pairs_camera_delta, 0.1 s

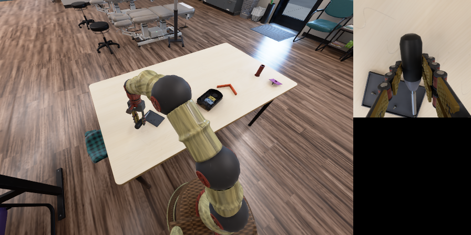R -247 30 883, -4 71 71, -97 -20 14, 36. Base. Camera 793, 0 -59 -81

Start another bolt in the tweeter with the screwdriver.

position x=-1 y=-4 z=+3 rotation rx=-0.1 ry=+0.0 rz=+0.0 grip=-36 | base forward=+0 left=+0 turn_left=+0.0
